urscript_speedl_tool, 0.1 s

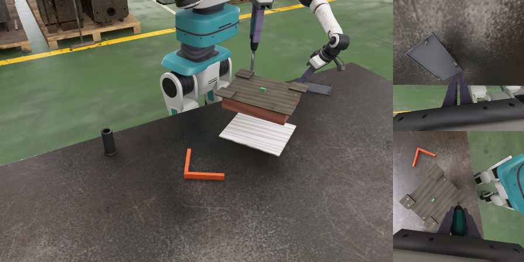R 208 465 1202, -3 100 0, -15 0 99, 27. L 485 756 1422, -34 86 37, -74 0 -68, 8. Base. Camera 802, 0 59 81, 100 0 0

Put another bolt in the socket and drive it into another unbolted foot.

speedl(in_tool([0.020, 0.003, -0.010, 0.00, 0.00, 0.00]), a=5) # right
rq_move(255) # right
speedl(in_tool([0.000, 0.000, 0.000, 0.00, 0.00, 0.00]), a=5) # left
rq_move(237) # left
set_base([0.000, 0.000, 0.00])
